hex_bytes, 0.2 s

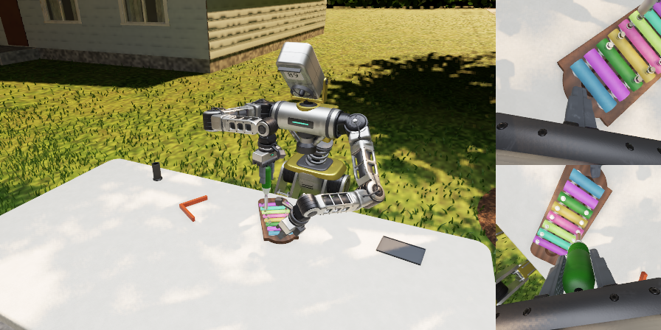R 60 644 1230, -1 100 0, -68 0 -73, 36. L 108 805 1087, -37 85 38, 72 0 69, 0. Base. Camera 835, -1 43 90, 100 2 0

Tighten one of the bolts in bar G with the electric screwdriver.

7FA7FB7C9800800800C34800800800800800800FFF800800800
